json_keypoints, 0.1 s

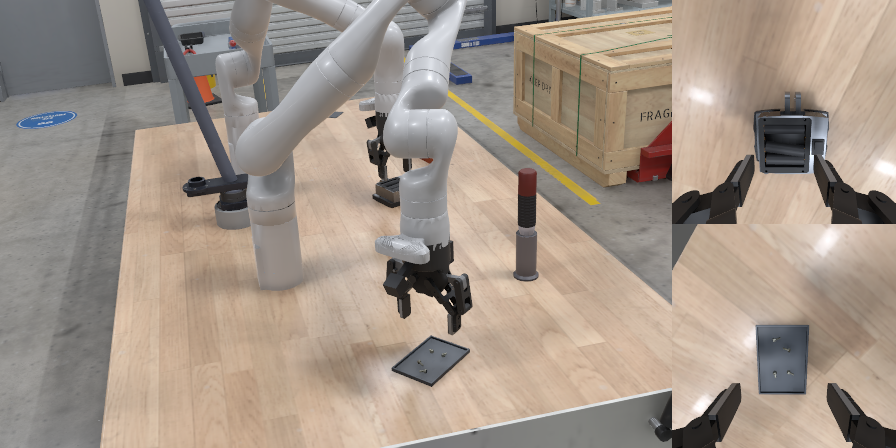R 259 -694 82, 0 0 -100, -62 78 0, 85. L 386 -26 83, 0 0 -100, 93 36 0, 63. Camera -45 -1741 753, 14 90 -41, 98 -20 -9
{"right": {"points": [258.5, -694.3, 201.9, 291.5, -735.5, 82.0, 225.8, -653.2, 81.8]}, "left": {"points": [385.3, -25.5, 203.3, 424.2, -11.0, 83.4, 347.4, -41.1, 83.2]}}

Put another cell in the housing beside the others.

{"left": {"points": [385.2, -26.6, 205.1, 424.0, -12.1, 85.2, 347.1, -42.2, 85.1]}}
